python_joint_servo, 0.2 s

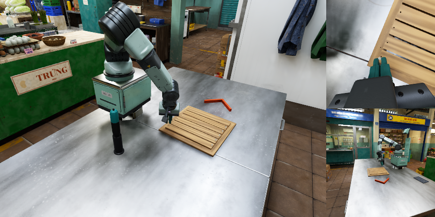R joints 46 59 42 129 -51 27 -84, 308 -22 71, -19 30 -94, 87 49 -1, 6. Camera 711 -725 649, -45 72 -53, 84 54 2
arm.servo_j([0.798, 1.025, 0.728, 2.245, -0.890, 0.475, -1.473])
arm.gripper.move(0.006)

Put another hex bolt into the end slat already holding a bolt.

arm.servo_j([0.786, 1.043, 0.707, 2.234, -0.904, 0.462, -1.471])
arm.gripper.move(0.000)
